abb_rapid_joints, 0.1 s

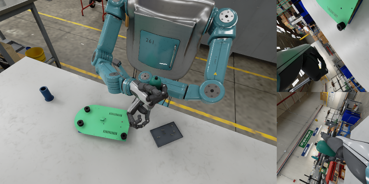R joints 46 6 -43 90 119 -29 34, 472 131 1176, -42 79 45, 87 49 -4, 0, tips 65 96 78, 21 39 85, 4 32 69. L joints 63 14 -98 103 -23 -103 16, 517 79 932, 65 73 -21, -74 67 2, 0, tips 18 -38 106, 19 -51 108, 7 -44 70. Torso joints 312. Base. Camera 790 129 1490, -61 -19 -77, -38 92 7
T_ROB_R: MoveAbsJ [45.8,6.0,-42.7,90.2,119.1,-28.9,33.5], vmax, fine, tool0;
T_ROB_R: g_MoveTo 0.0;
T_ROB_R: Set_thumb [65.3,96.0,77.9];
T_ROB_R: Set_index [20.7,39.0,85.5];
T_ROB_R: Set_middle [4.4,32.4,69.1];
T_ROB_L: MoveAbsJ [63.4,13.9,-98.3,103.3,-23.4,-102.6,16.2], vmax, fine, tool0;
T_ROB_L: g_MoveTo 0.0;
T_ROB_L: Set_thumb [17.8,-38.4,106.4];
T_ROB_L: Set_index [19.1,-51.1,108.0];
T_ROB_L: Set_middle [6.7,-43.5,70.0];
Set_torso [311.9];
Set_base [0.0,0.0,0.0];

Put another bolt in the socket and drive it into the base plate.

T_ROB_R: MoveAbsJ [45.3,4.9,-40.3,86.1,121.7,-35.0,29.9], vmax, fine, tool0;
T_ROB_R: Set_thumb [64.5,96.0,80.3];
T_ROB_R: Set_index [21.2,38.7,75.0];
T_ROB_R: Set_middle [5.3,36.1,59.2];
T_ROB_L: MoveAbsJ [63.7,14.9,-99.3,104.4,-23.7,-101.3,15.3], vmax, fine, tool0;
T_ROB_L: Set_thumb [17.8,-39.4,106.0];
T_ROB_L: Set_index [19.1,-49.8,107.2];
T_ROB_L: Set_middle [6.6,-43.5,69.8];
